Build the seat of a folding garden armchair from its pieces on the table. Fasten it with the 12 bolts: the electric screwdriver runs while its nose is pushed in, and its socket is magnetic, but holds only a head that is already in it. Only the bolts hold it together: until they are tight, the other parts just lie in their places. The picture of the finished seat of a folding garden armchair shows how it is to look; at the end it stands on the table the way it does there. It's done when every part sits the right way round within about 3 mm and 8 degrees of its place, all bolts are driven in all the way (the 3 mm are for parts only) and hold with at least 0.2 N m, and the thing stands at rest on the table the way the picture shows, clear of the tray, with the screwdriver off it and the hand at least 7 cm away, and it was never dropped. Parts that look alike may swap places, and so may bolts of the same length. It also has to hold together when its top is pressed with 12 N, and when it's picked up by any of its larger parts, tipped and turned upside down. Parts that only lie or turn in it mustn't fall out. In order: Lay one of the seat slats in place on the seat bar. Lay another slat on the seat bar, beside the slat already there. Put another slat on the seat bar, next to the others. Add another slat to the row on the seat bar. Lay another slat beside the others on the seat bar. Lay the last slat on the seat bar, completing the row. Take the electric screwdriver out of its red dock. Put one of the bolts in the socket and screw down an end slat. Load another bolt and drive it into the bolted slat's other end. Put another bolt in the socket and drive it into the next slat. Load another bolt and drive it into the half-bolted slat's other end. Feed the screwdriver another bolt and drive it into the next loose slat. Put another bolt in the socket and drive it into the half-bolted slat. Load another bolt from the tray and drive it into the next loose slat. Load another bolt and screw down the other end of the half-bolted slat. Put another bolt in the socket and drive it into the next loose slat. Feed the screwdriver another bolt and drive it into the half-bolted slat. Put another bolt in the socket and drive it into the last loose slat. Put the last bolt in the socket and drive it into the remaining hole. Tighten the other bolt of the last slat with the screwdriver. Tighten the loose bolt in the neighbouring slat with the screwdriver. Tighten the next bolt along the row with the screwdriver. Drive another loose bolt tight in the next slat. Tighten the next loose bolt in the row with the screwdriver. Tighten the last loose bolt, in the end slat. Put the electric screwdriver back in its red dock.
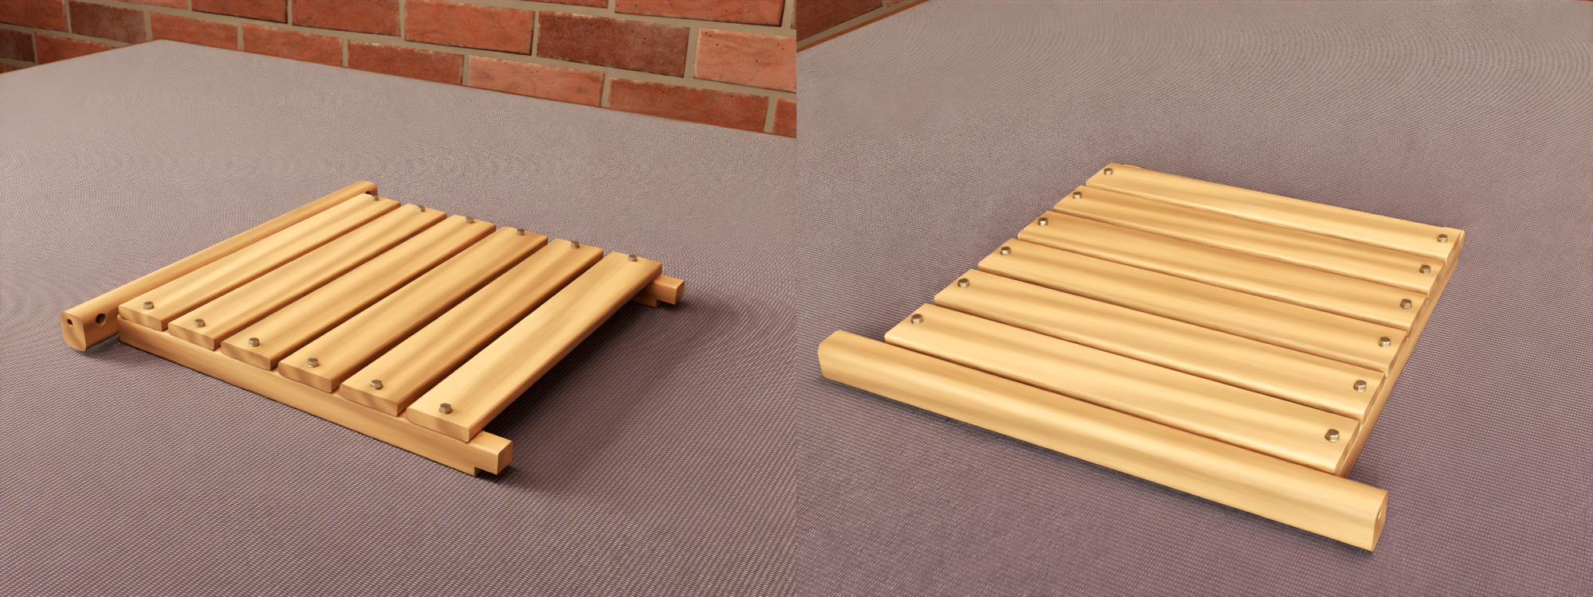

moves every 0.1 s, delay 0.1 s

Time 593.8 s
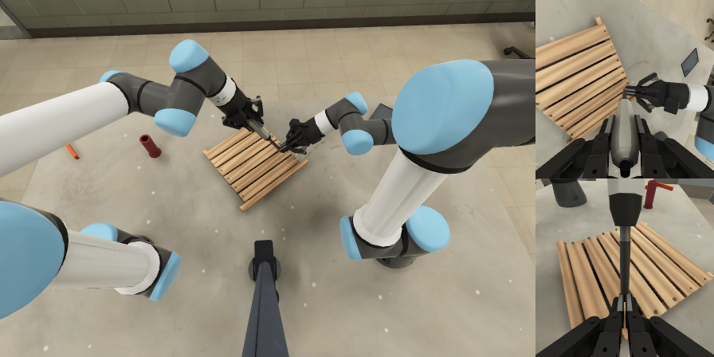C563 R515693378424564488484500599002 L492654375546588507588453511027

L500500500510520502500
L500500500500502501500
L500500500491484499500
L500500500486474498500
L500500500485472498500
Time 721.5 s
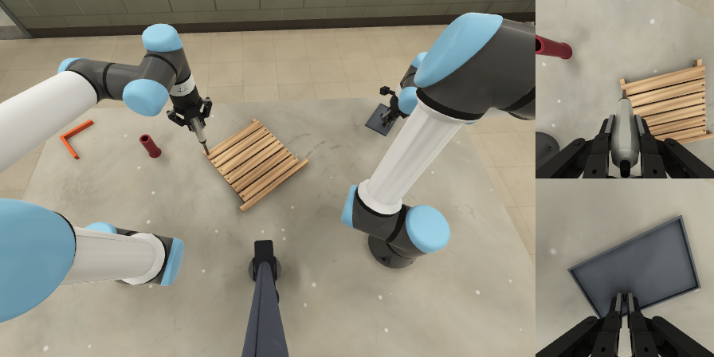C563 R624706416500600500588500547006 L445660379501600500591499541027

hold
hold
hold
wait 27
R500498500
R500495500 L500498500
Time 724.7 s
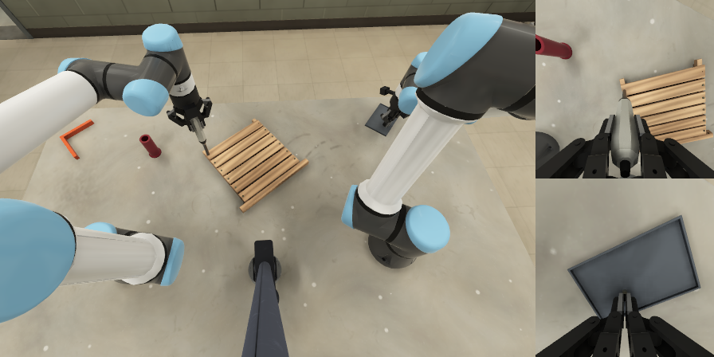C563 R624706416500600500588500547002 L445660379501600500591499541027

R500488500
R499480500 L500499500
R494472498501500500500 L500501500
R487469496501499500500
R477471494503498501500 L499500500
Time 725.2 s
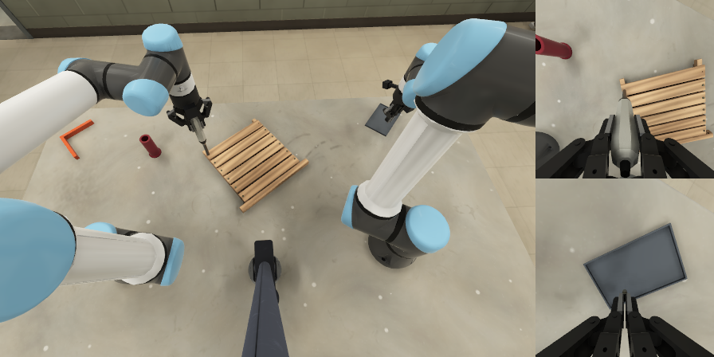C563 R623698415500600501588500547002 L445660379501600500591499541027

R467476491505497502500
R459483489507495503500 L500500499
R454487488509494504500 L501500498
R452490488510493504500 L502500499
R453493487509493505500 L502500500
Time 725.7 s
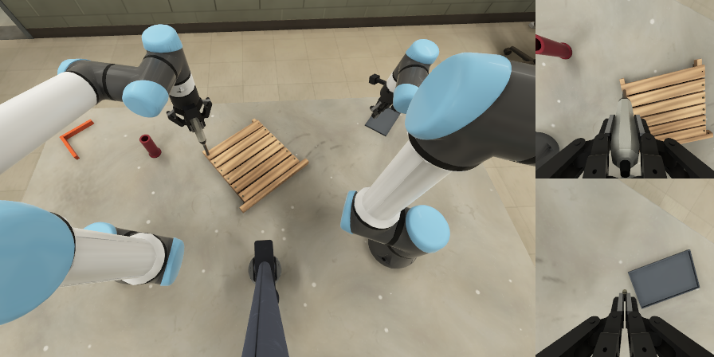C563 R602686410496599514584496554002 L445660379501600500591499541027

R452495487509493506500 L501500502
R451496487509493506500 L499500502
R451497487508493507500 L498500501
R451497486508492507500 L498500500
R451498487507492507500 L499500498
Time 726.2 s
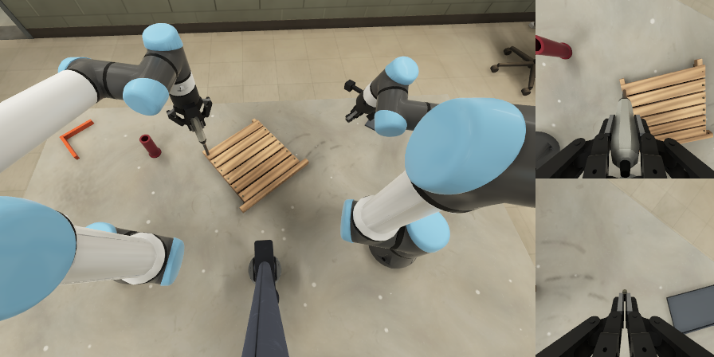C563 R575683403484595528577494564002 L445660380501600499591499541027

R451499488507492508500 L500500497
R451501487507492509500 L502500498
R451501486507492509500 L504500500
R451501486506491508500 L502500503
R451502486505491508500 L500500504
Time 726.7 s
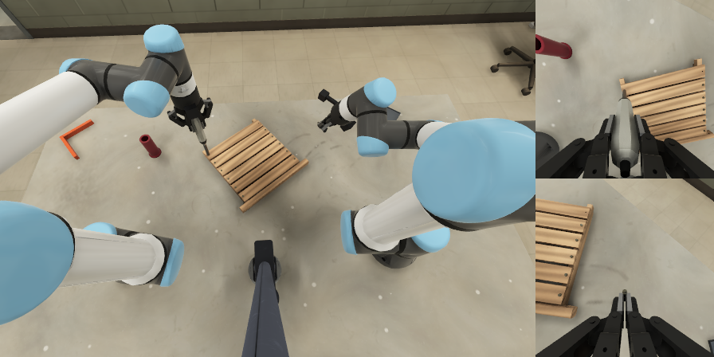C563 R548683396467587536567494574002 L445660379500600500591500541027

R451504487505491509500 L497500502
R451505487505491510500 L496500500
R451505487504490509500 L497500497
R450505487504490509500 L500500496
R450507487503491509500
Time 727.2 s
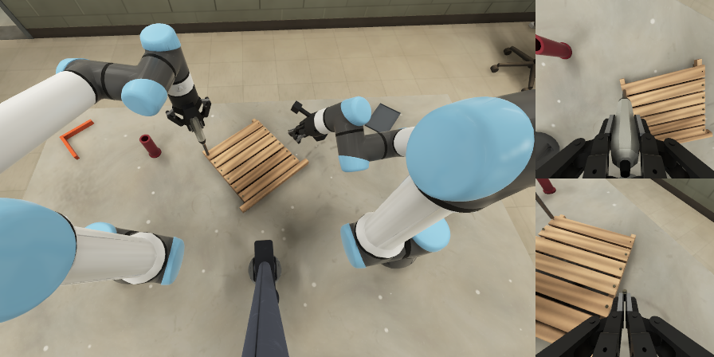C563 R521684389449578536554496584002 L444660379502600500591498541027

R451509487503491509500 L502501500
R452510488503490510500
R454512489502490509500 L500502501
R457516491502492508500 L500503501
R461518493501494506500 L500503501
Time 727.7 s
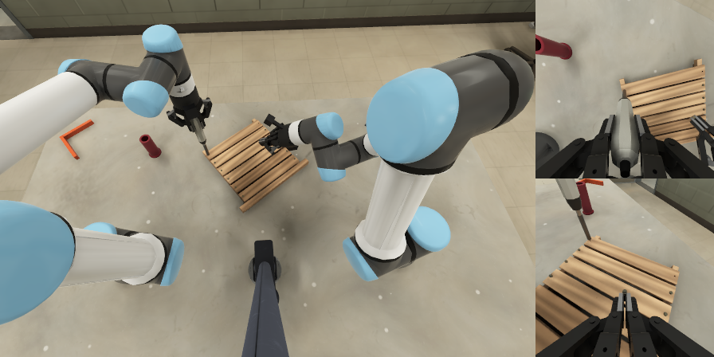C563 R495689383433568530540499592002 L445660379501600500591499541027

R470518495501496504500 L500503500
R482517497501498503500 L500503500
R492514500
R497511501 L500503500
R499508501
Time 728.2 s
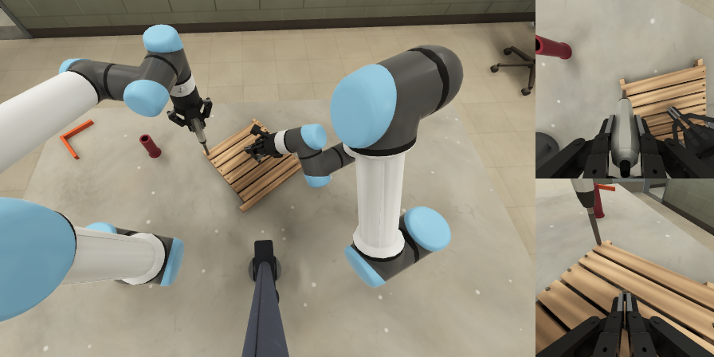C563 R483698381428564527535499594002 L445661379501600500591499541027

R500505500
R500504500 L500503500
R500503500
R500504500
hold
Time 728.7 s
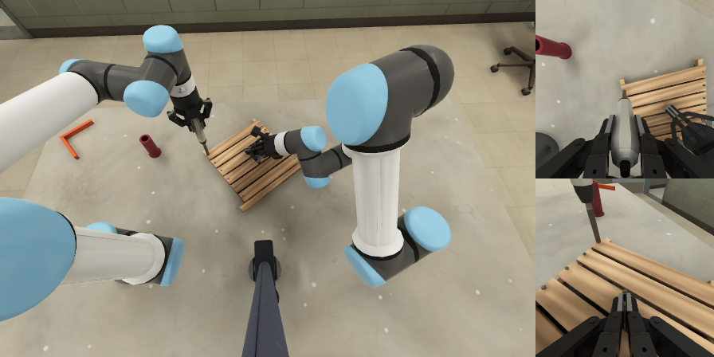C563 R483699381427563527535499594002 L445661379501600500591499541027

L500503500
hold
hold
hold
hold
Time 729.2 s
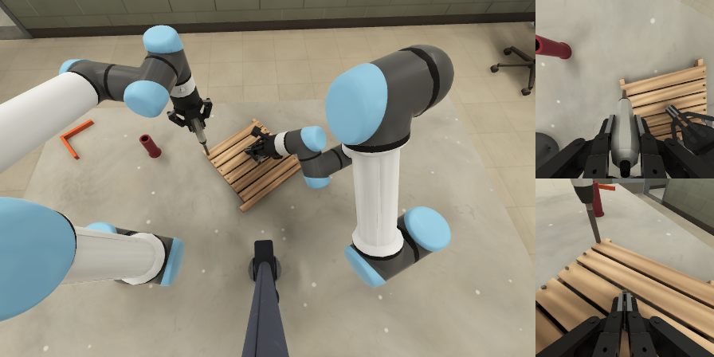C563 R483699381427563527535499594002 L445661380501600500591499541027

hold
hold
hold
hold
hold
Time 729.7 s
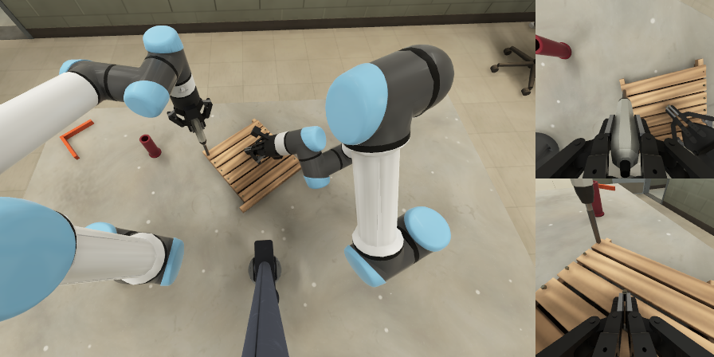C563 R483699381427563527535499594002 L445661379501600500591499541027

hold
hold
hold
hold
hold
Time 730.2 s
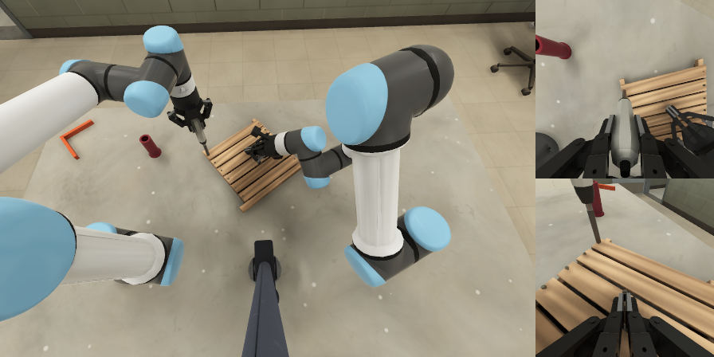C563 R483699381427563527535499594002 L445661379501600500591499541027

hold
hold
hold
hold
hold
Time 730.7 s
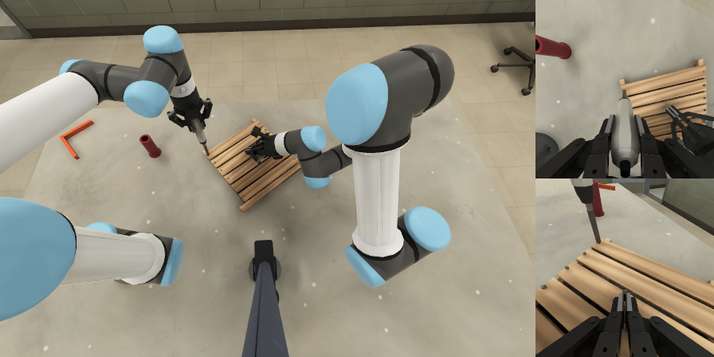C563 R483699381427563527535499594002 L445661379501600500591499541027

hold
hold
hold
hold
hold
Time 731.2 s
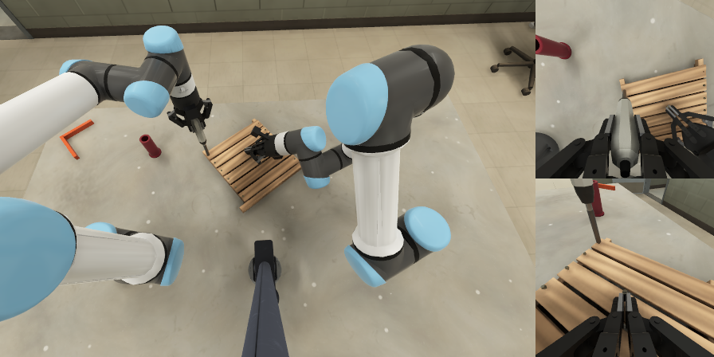C563 R483699381427563527535499594002 L445661379501600500591499541027

hold
hold
hold
hold
hold
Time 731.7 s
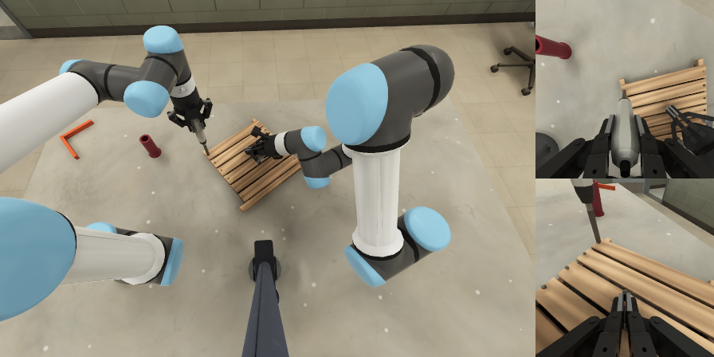C563 R483699381427563527535499594002 L445661379501600500591499541027

hold
hold
hold
hold
hold
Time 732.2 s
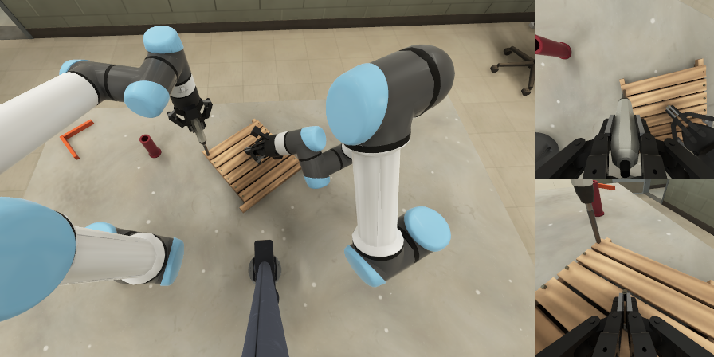C563 R483699381428563527535499594002 L445661379501600500591499541027

hold
hold
hold
hold
hold
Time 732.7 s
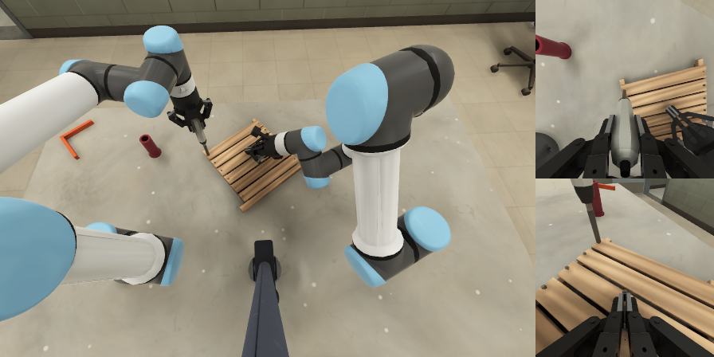C563 R483699381427563527535499594002 L445661379501600500591499541027

hold
hold
hold
L500500500
L500498500
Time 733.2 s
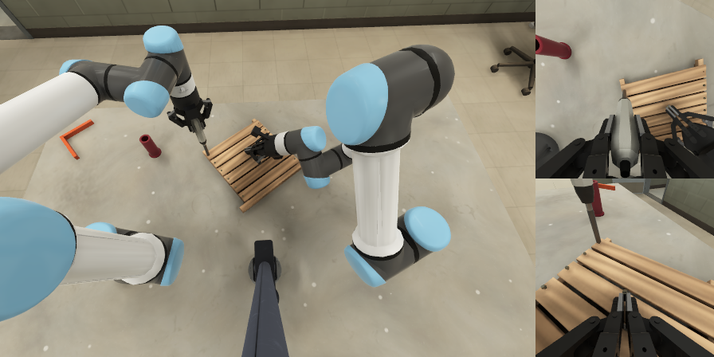C563 R483699381427563527535499594002 L445661379501600500591499541027

L500494500
L500488500
L501482503499500499500
L503480506498500496500
L506480511495501491500
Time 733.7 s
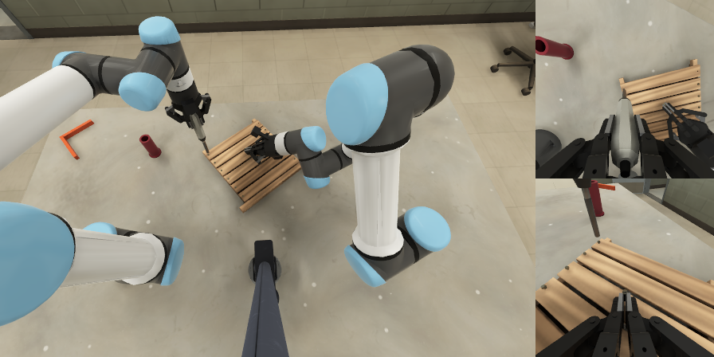C563 R483699381427563527535499594002 L445657380502600500591499541027

R499503500 L508481516492501486500
R500500500 L509486519491501481500
R500497500 L510491520491500478500
R500492500 L510497518492499477500
R500489500 L511501514494499479500
